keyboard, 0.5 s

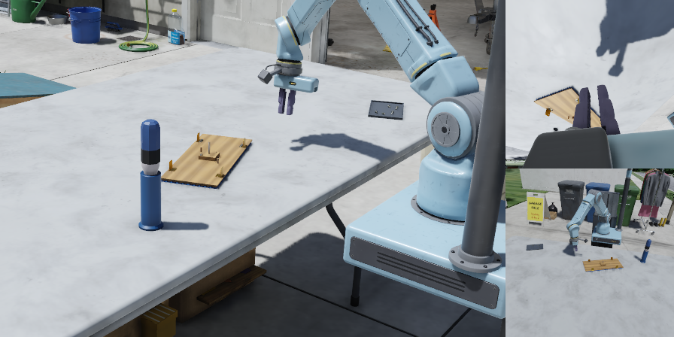R 100 595 1902, -7 99 -13, 89 0 -45, 11. Base. Camera 680, 1 37 93, 100 -4 0

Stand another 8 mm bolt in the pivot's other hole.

> d46 f1 w39 k8 q27 j2
